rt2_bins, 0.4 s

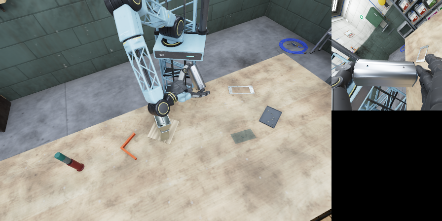R 470 214 335, -84 54 -9, 39 49 -78, 132, tips 0 -81 176, 30 94 176, 0 75 178, -30 95 177. Base. Camera 1110 251 970, -53 -20 -82, -21 97 -10

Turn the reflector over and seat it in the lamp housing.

0 146 109 152 88 176 71 59 128 128 128 128 128 128 128 128 128 128 128 128 128 128 128
